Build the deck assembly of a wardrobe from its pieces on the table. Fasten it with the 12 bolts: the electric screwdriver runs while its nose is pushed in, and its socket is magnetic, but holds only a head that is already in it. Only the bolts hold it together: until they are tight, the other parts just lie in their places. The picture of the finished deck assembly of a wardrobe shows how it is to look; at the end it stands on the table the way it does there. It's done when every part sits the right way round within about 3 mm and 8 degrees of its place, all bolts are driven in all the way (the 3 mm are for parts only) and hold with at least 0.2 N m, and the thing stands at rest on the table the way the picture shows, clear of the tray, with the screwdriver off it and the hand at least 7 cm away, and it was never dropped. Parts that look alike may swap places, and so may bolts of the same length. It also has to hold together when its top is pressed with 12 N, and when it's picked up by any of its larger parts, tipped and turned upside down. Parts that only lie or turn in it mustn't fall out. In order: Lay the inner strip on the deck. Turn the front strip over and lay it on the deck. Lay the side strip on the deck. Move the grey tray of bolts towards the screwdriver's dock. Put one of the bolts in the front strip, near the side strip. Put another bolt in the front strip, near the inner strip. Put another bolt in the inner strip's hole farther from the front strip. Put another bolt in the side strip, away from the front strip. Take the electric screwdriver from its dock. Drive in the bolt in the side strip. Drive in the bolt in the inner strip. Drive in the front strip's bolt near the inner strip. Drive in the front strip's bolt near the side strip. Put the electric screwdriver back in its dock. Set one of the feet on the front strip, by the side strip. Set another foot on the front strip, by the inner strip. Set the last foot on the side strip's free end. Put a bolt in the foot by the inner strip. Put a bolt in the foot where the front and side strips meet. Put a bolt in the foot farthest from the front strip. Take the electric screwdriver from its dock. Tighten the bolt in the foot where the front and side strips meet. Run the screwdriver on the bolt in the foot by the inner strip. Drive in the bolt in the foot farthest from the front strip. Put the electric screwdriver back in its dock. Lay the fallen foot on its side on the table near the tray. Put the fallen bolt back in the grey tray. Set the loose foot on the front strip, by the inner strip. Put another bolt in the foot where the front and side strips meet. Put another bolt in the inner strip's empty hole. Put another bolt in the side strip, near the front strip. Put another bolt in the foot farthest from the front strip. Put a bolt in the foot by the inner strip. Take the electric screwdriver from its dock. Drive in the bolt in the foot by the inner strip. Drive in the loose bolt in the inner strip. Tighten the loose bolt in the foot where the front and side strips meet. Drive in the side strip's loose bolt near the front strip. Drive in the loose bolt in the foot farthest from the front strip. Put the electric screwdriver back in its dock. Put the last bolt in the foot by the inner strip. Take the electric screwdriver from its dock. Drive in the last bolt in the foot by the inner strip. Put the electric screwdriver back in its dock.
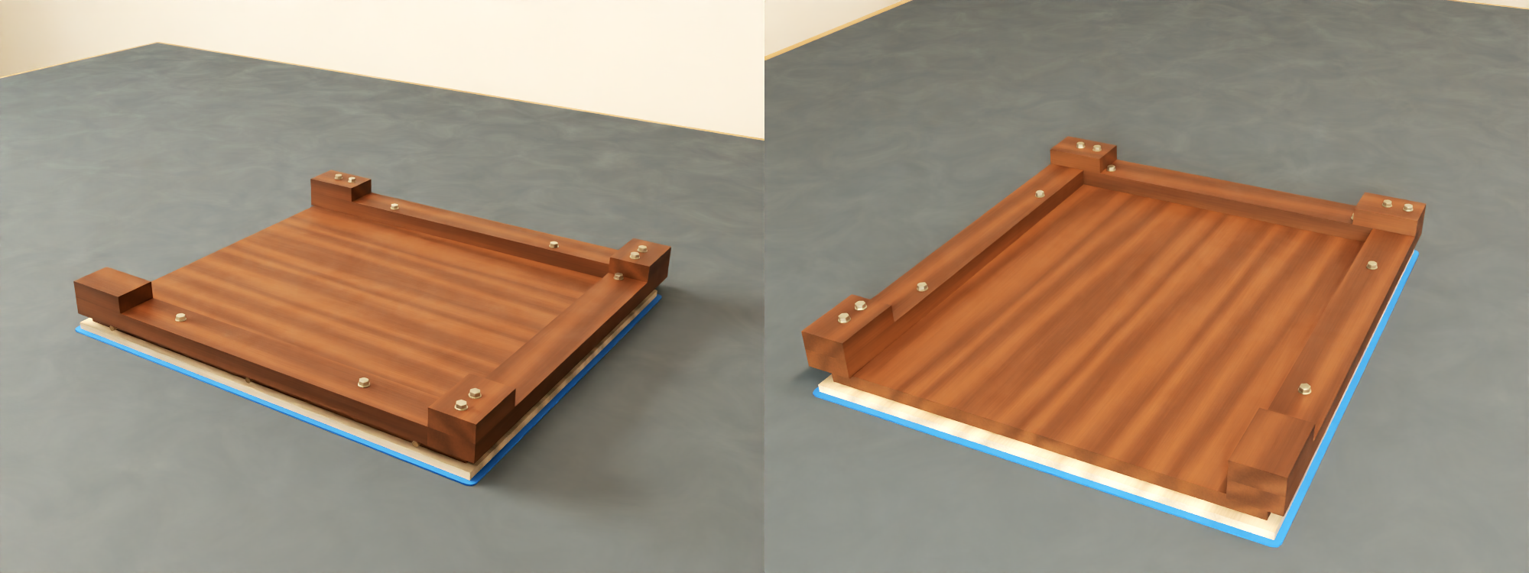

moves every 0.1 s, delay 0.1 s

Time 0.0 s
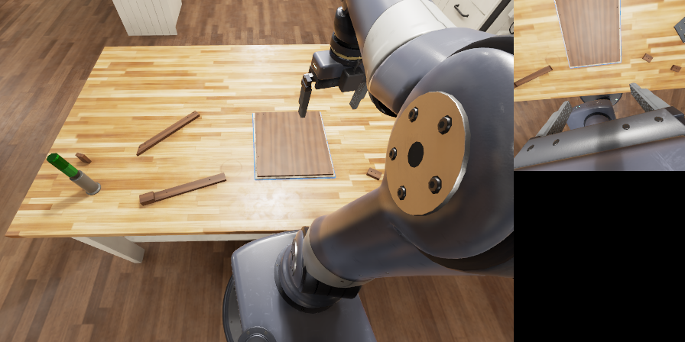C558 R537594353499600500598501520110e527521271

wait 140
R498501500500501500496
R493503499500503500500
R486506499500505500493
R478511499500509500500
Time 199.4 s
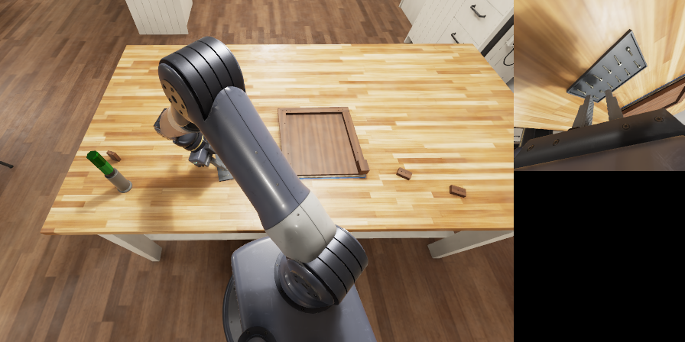C559 R476669361557582503516485598020e483554322

R497500494492476483500
R498500494494479484500
R498500495495483487500
R499500497497489491500
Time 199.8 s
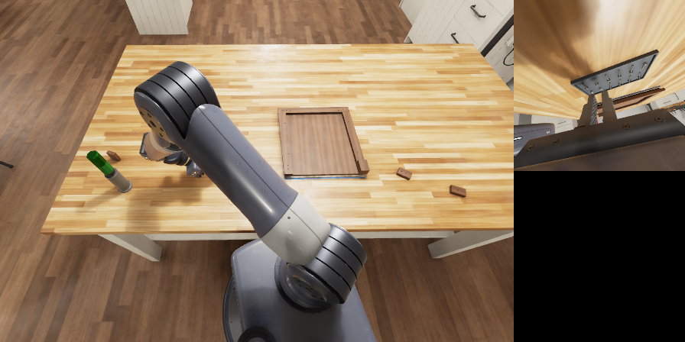C559 R475669358573566518479496598012e473561318

R500500499499494495500
hold
hold
hold
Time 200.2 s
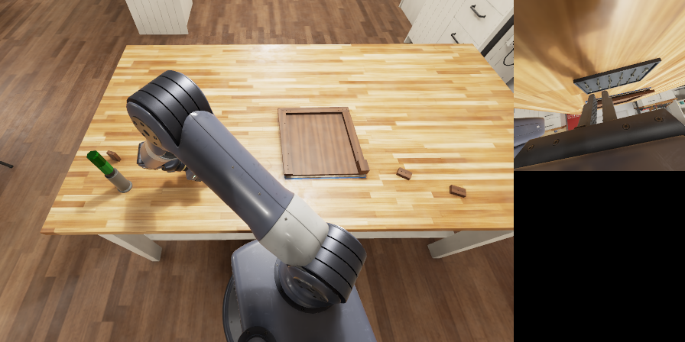C559 R475669358575562523471500596012e470564316

hold
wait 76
R505501500
R510502502500499500500
R515504504500498500500
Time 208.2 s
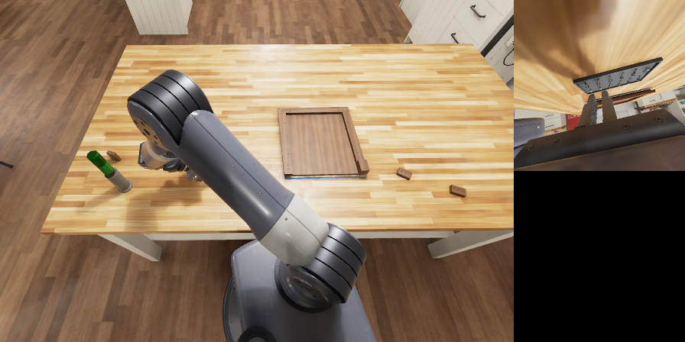C559 R476670358575562523471500596012e470564317

R519506505500497500500
R519507505500497500500
R515507504
R510507502500499500500
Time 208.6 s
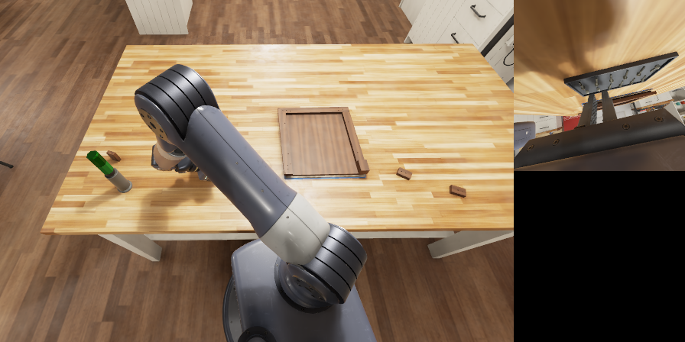C559 R483672361574562526467500594012e472563319

R505507501
R503505501
R502503501
R502501500
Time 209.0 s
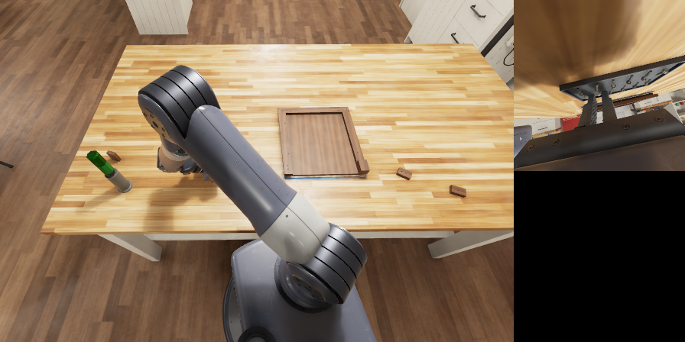C559 R485675361575561526467500594012e473565321

hold
hold
R501501499499500501488
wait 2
R501501499500500500500
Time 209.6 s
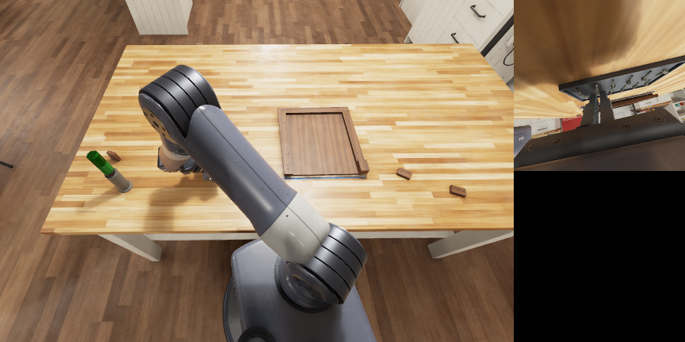C559 R485675361574562526467500594006e473564321

hold
hold
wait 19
R502498499
R503495500
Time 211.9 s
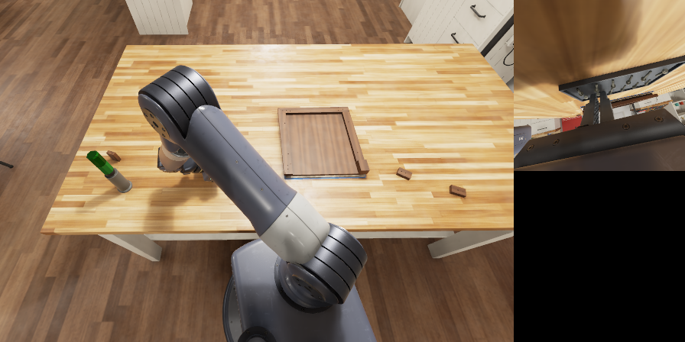C559 R485675361574561526466500594006e473564321

R505489503499502502500
R508485506497505505500
R514483511494510509500
R520483517493514514500
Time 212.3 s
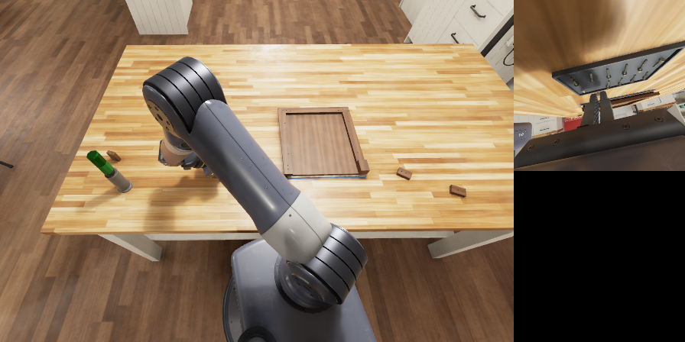C559 R488670363572566520471502596006e480558323

R526484523492518519500
R529487525492520522500
R530491529495521525500
R530495531498522527500
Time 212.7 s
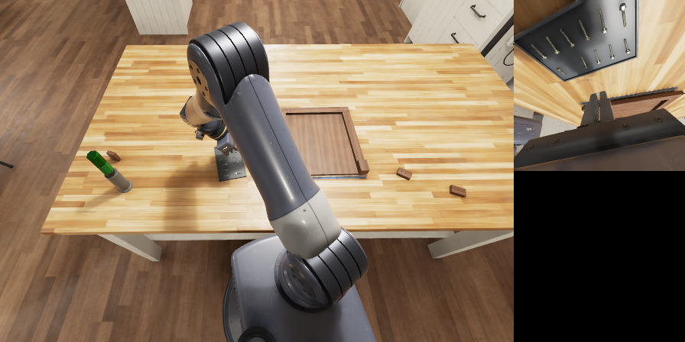C559 R497665372555583497494508599006e495551329

R528498532501522526500
R528498535504523526500
R528500536508523524500
R529501537511523523500
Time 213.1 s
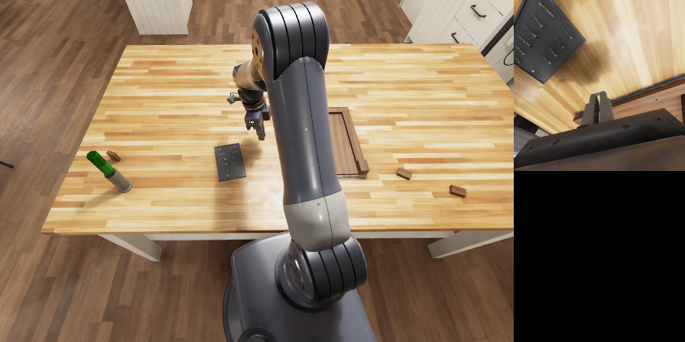C559 R510663389509599486528511595006e521549337

R530500539514524522500
R530498542516525519500
R532498543518526516500
R532499541519526513500
